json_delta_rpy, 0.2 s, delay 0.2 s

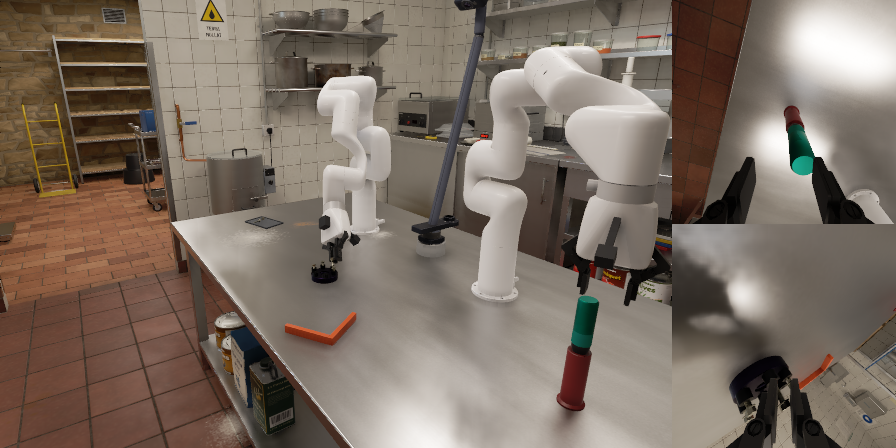R 367 -41 61, 37 65 -67, -34 76 55, 12. L 303 737 254, 0 0 -100, 34 -94 0, 56. Camera 1022 1076 584, -48 -82 -31, -86 51 -2

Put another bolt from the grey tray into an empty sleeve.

{"right": {"position": {"x": 0.1, "y": 0.0, "z": -1.0}, "grip": 0.01}}
